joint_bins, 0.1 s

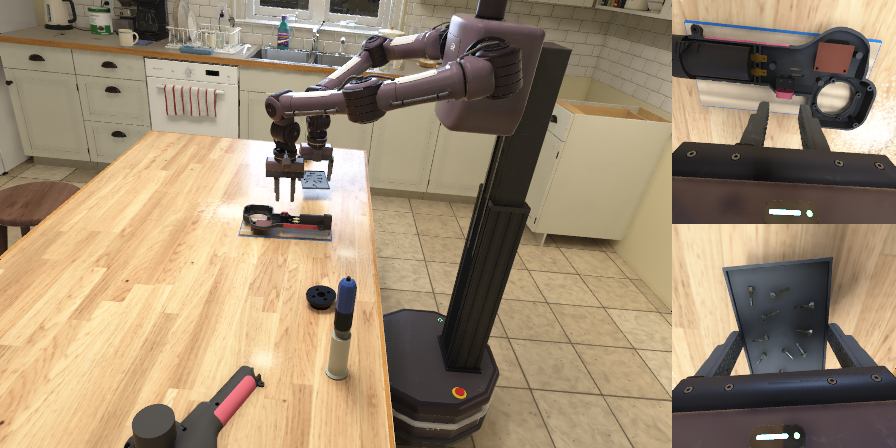R joints 74 42 -106 83 -61 -9 31, 482 -239 59, 0 0 -100, -98 -18 0, 96. L joints 72 2 -92 44 -76 -9 45, 557 25 99, -3 0 -100, 100 6 -3, 33. Torso joints 813. Base. Camera 431 1301 725, -2 -88 -48, -100 -2 9

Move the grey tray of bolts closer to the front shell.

127 129 128 142 126 121 146 199 128 128 128 128 128 128 128 76 128 128 128 128
